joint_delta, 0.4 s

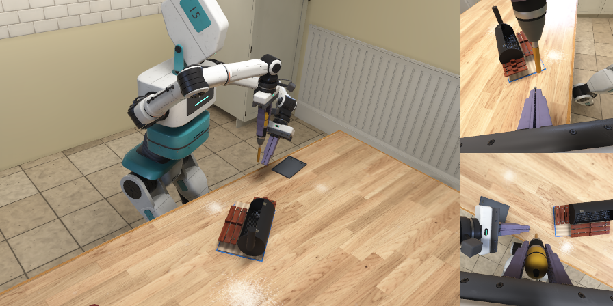R joints 132 10 -108 83 -48 88 65, 425 -14 290, 0 0 -100, 0 -100 0, 36. L joints 64 45 -63 109 -82 66 -34, 435 32 119, 0 -69 -73, -100 -1 0, 2. Torso joints 278. Base. Camera 935 -1310 1094, -37 75 -55, 88 48 6

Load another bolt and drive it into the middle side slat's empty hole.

R501500501499500502500490 L409518542500567408398498 B500500500
